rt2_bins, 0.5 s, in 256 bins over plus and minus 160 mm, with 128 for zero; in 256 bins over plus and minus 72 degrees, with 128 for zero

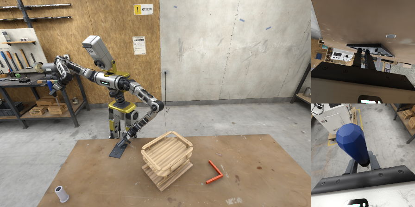R 402 -305 438, 43 -67 -60, -84 -54 0, 32. L 293 242 18, 72 -41 -56, 49 87 0, 11. Base. Camera 880 1003 944, -72 -47 -51, -52 85 -4

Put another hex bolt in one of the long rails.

0 128 128 128 128 128 128 204 128 128 128 128 128 128 255 128 128 128
